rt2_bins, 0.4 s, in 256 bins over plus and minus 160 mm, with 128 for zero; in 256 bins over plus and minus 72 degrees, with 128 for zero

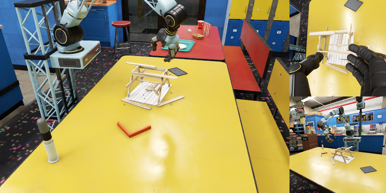R 656 -101 324, -23 56 -80, 91 -17 -38, 65, tips 0 -52 176, 30 37 178, 0 36 178, -30 36 178. Base. Camera 729 -1325 729, -13 86 -49, 99 14 -1

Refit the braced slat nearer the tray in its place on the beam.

0 130 121 117 156 93 147 195 128 139 128 128 122 128 128 122 128 128 123 128 128 128 128
